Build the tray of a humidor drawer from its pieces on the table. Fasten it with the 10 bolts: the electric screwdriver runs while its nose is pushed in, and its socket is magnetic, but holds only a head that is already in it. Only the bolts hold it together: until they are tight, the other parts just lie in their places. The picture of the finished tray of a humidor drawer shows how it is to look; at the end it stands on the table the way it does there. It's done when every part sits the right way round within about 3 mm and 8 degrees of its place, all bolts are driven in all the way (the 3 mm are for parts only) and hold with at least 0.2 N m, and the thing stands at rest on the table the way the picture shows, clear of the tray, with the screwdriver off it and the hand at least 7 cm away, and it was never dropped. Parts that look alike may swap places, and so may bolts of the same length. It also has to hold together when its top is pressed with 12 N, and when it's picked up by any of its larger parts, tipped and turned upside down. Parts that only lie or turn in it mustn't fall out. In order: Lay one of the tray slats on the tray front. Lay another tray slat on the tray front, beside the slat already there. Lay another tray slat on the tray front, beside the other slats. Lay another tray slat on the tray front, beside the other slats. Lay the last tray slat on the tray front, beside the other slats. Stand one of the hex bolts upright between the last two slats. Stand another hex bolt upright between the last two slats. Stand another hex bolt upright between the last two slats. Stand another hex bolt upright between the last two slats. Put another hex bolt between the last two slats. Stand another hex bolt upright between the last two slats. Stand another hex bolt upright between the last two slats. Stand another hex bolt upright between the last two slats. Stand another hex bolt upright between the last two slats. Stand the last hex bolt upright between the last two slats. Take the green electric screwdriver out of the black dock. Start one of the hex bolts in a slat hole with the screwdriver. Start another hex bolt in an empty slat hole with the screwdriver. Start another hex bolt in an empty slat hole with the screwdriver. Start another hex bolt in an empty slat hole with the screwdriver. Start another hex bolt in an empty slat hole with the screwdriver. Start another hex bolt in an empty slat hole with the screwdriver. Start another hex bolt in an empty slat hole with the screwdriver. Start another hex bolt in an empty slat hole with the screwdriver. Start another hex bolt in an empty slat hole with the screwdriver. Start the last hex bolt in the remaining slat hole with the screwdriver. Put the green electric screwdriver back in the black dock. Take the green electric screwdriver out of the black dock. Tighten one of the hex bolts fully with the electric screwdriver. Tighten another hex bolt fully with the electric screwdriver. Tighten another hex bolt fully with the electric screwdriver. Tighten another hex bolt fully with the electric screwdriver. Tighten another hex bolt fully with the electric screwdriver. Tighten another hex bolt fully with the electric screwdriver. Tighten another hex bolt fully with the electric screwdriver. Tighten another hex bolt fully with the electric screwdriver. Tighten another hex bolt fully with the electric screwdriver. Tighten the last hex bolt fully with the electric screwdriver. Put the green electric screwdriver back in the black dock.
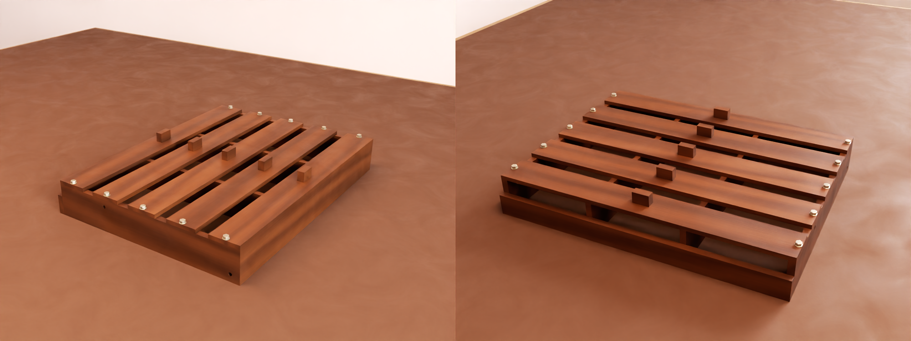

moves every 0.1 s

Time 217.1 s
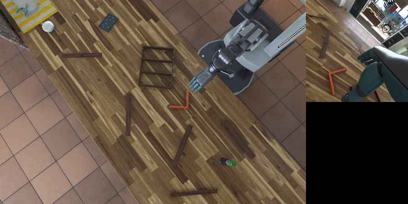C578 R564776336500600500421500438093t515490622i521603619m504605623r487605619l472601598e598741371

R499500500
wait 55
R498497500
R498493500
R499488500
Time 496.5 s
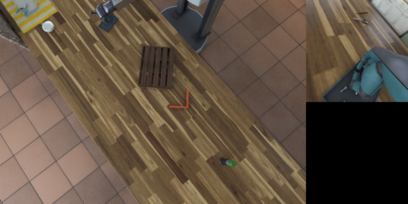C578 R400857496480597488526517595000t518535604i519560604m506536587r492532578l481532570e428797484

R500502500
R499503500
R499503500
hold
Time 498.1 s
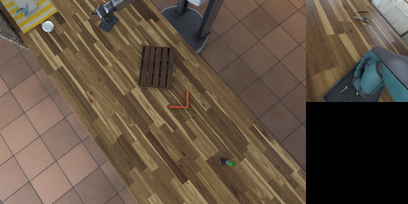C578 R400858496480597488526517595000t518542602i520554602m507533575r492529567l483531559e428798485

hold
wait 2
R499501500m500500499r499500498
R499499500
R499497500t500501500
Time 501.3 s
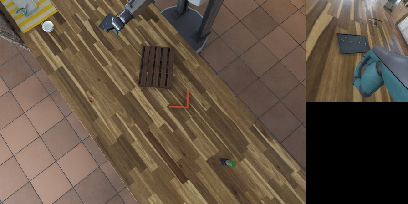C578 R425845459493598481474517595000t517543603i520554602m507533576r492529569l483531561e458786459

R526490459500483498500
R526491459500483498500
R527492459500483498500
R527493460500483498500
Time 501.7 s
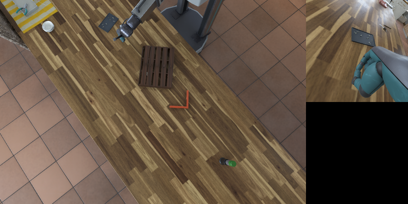C578 R437841442500598481451517586000t517543603i520554602m507533576r492529569l483531561e470783447

R526495461500483498500
R526496460500483498500
R526496460500483499500
R526497459500483499500
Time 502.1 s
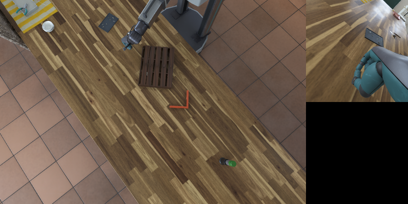C578 R449839424506598483431517571000t517543603i520554602m507533576r492529569l483531561e481781436

R526498460500483498500
R526498459500482498500
R526498459500482499500
R526498459500483499500
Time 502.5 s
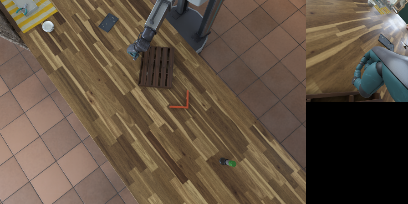C578 R461838407512598486416517551000t517543603i520554602m507533576r492529569l483531561e492780424

R525500459501483499500
R525501459501483499500
R525501461500483499500
R524500464500484499500
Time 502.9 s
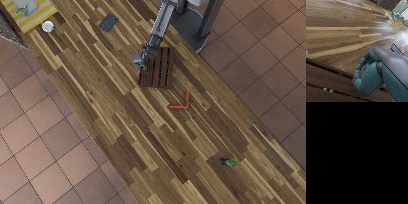C578 R473839389515598492406517529000t517543603i520554602m507533576r492529569l483531561e501780412

R523501468500486499500
R520502471500489499500
R515504477500491499500
R509509485500494500500
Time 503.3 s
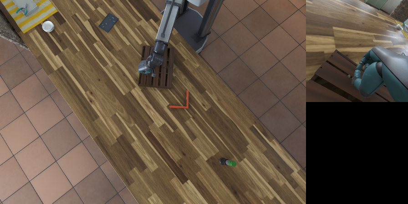C578 R482840377517598496402518512000t517543603i520554602m507533576r492529569l483531561e508781403

R504511492500496500500
R501510497
R499507500
hold
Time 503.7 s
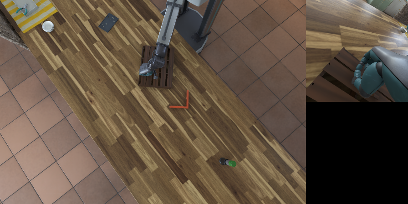C578 R483844375517598497402517508000t517543603i520554602m507533576r492529569l483531561e509785401

hold
hold
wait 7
R499501498t501503499i500498499m500500499r500500498
R498503494m500500498r500500497l500500499
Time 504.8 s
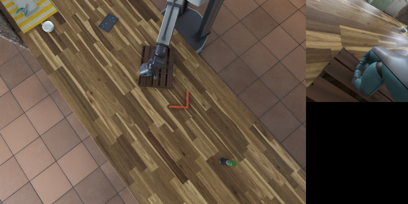C578 R483844375517598497402517508000t518543603i520554602m507533576r492529569l483531561e509785401

R498504493m500499497r500500496
R498505494m500499497l501500498
R499505496t500503498r500500496
R499504499m500500498
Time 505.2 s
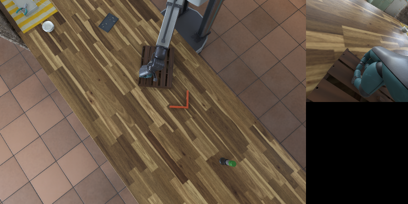C578 R482846372517598497402517508000t518543603i520554603m507532573r492529566l483530559e508787398

R499503500
Ri501497498
hold
Rl500501500
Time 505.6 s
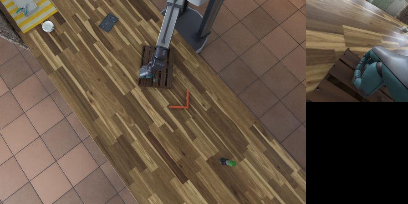C578 R482847372517598497402517508000t518543603i520554602m507533572r492529565l483530558e508788398

hold
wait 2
R499499501
hold
R500499500
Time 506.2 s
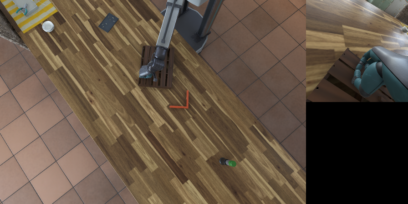C578 R482847372517598497402517508000t518543603i520554602m507533572r492529565l483531557e508788398

hold
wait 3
Rt500501499i500499499
Rt500499500i500501500r500499500
Rr500500499
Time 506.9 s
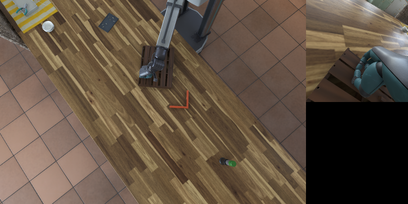C578 R483847372517598497402517508000t518543603i520554602m507533572r492529565l483531557e509788398

Rt500499500r500501500
Rt500497501i499503501m500501505r500500503l500500502
Rm500502509r499501505l500500508
R499499501t500497501m500502509r499501506l500500505
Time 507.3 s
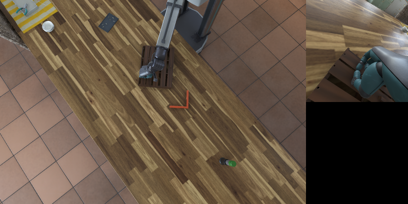C578 R483847372517598497402517508000t518541603i519557603m507533576r492529568l483531560e509788398

R499497501m500503505r499501506l500501508
R499495501t500496501i500502501m500501503l500501505
R499493503t500498500i500500501m499501503r500501503
R500492505t500497500i499503501m499501503r500501503l500501502
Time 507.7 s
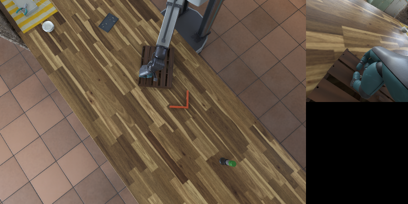C578 R483845372517598497402517509000t518537604i519559604m507535582r491531575l482532567e509786399

R501492507t500498500m500501504l500501502
R501494507m500501502r500500502l500501502
R500495506m500500502
R499497504l500500501
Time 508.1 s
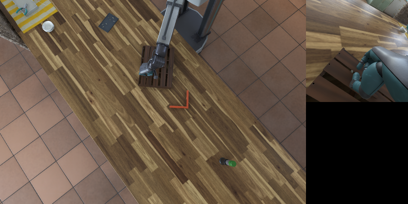C578 R483842375517598496402517508000t518535604i518561605m506537586r491531578l482533569e509783402

Rl500500502
hold
hold
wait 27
R497499503
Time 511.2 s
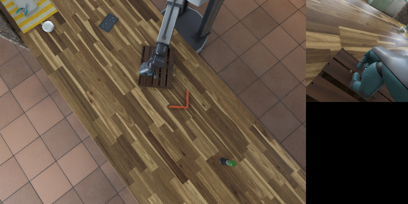C578 R483842376517598497402517508000t518535604i518561605m506536587r491531578l482533570e509783402

R494499508
R490498516499500500500
R485496523
R481495531499500500500
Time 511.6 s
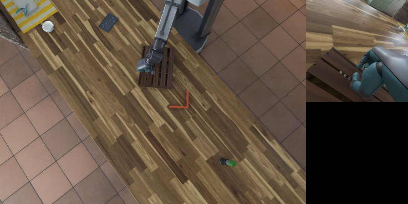C578 R478841383517598495402517508000t518535604i518561605m506536587r491531578l482533570e506782408

R477495538499499500500
R474496543498499500500
R473498545
R473498545499499500500
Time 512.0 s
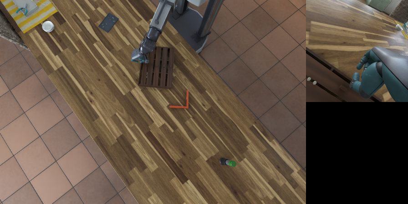C578 R468839401517598493402518507000t518535604i518561605m506536587r491531578l482533570e498781426

R472498544499499500500
R472498544499499500500
R473499543
R474499543499499501500
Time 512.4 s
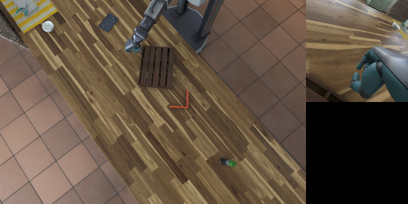C578 R456839419518598492402518505000t518535604i518561605m506536587r491531578l482533570e489780444

R474499542
R474500543499500500500
R474502544499499500500
R474503545499499501500
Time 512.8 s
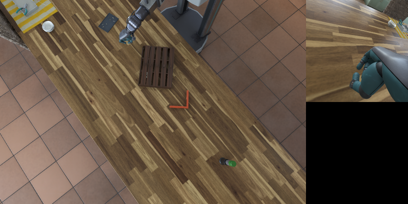C578 R446839438518598490402518503000t518535604i518561605m506536587r491531578l482533570e482780461

R473503544499499501500
R473504543499500500500
R473505543499500500500
R473505542499499500500
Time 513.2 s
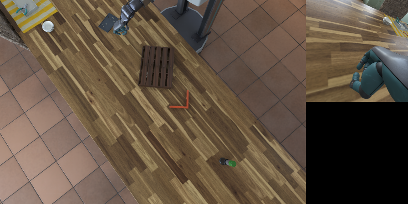C578 R434841456518598488402518502000t518535604i518561605m506536587r491531578l482533570e473781478

R473505542499499501500
R473506543499499501500
R474507544
R474508544499500500500
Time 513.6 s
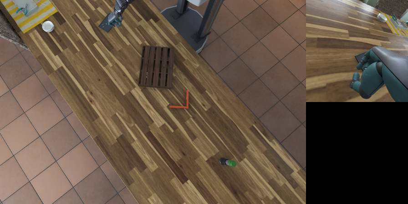C578 R423843475517598486402517500000t518535604i518561605m506536587r491531578l482533570e464783494

R473508543499500500500
R473508541499499500500
R473508539
R477510534499499501500
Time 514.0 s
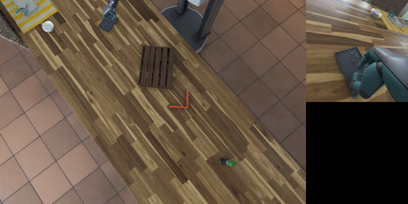C578 R412847492518597484402518498000t518535604i518561605m506536587r491531578l482533570e454786509

R483514529
R489515519
R495514509
R499510502
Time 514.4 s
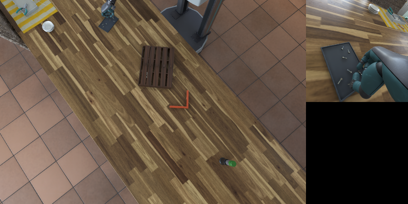C578 R408853499517597484401517498000t518535604i518561605m506536587r491531578l482533570e450791517

R500505500
hold
hold
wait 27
R499501498
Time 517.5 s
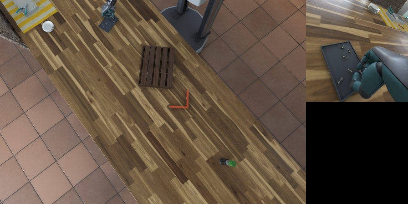C578 R408853499517597484401517498000t518535604i518561605m506536587r491531578l482533570e450792517

R499502494
R499504491500499499500
R499504491
R499505492500499500500
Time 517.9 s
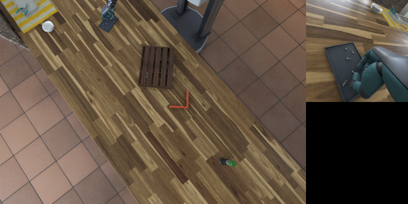C578 R408855495518597484402517497000t518535604i518561605m506536587r491531578l482533570e449793514

R499506495
R499506498
hold
hold
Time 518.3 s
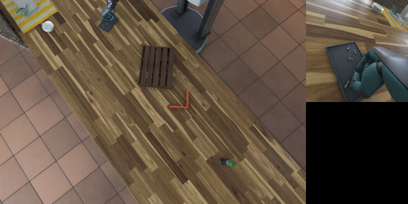C578 R408856495518597485402517496000t518535604i518561605m506536587r491531578l482533570e449795513

R500501500
hold
hold
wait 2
R500502500
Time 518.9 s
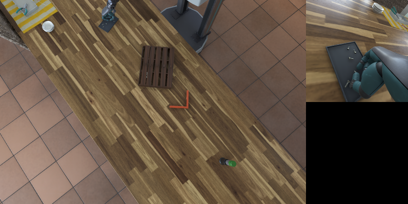C578 R408857495517597484402517496000t518535604i518561605m506536587r491531578l482533570e449795513

R500503500
hold
R499502499
R499503499t500502500i500498500
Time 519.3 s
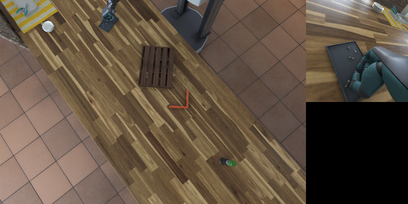C578 R408857495517597484402517496000t518535604i519560604m506536587r491531578l482533570e449796513

Rt500502499i500498499m500500499r500500499l501500500
Rt500504498i500497499m500498496r500499496l501499497
R500501500t500505498i500497499m500498496l501499496
R500501500m500498496r500499496l502499496
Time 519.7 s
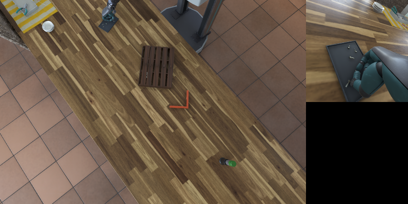C578 R408858495517597484402517496000t518540602i519556602m506535583r492531575l482532567e449796513

Rt500503499i500497499m500498496r500499496l502499496
R499502500t500501500i500499500m500499496r500499496l501499496
Rt500502499i500498499m500499496r500499496l501499496
R500502500t500502500m500499496r500499496l501500497
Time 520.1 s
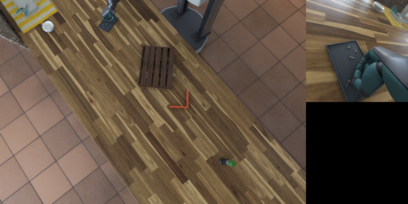C578 R408858495517597484402517496000t518542602i520554602m507533578r492529571l484530562e449797513

R500503499m500499496r500499496l500500498
Rr500499496l500501499
R499502500i500499500m500500498r500500497
hold
Rr500501498
Rt500502500
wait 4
R499501499
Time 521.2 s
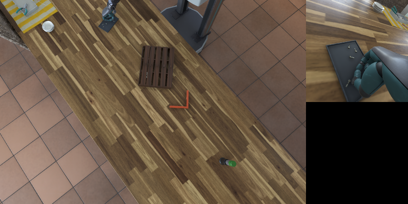C578 R408858495517597484402517496000t518542602i520554601m507533574r492529567l483531559e449797513

R499500499m500500499r500500498
R499498500i500499500
R500495500
R500493500m500500501r499500499l500500502
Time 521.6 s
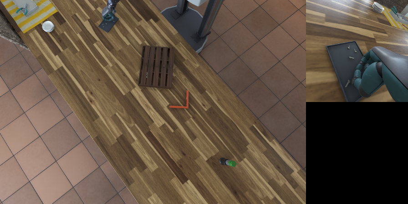C578 R408857495517597484402517496000t518543602i520554602m507533574r492529567l483531559e449796513

R500492499
R499494499m500500502
Rr500501500l501500502
hold
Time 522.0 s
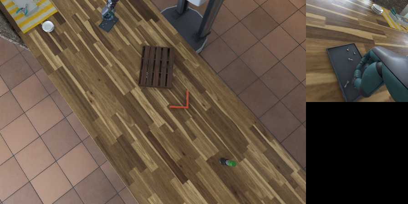C578 R408855494517597484402517496000t518543602i520554602m507533576r492530568l483531560e449794513

hold
Rr500500499
Rm500501501l500500502
hold
Rr500500499
hold
R500500499
R502499495
R505497490
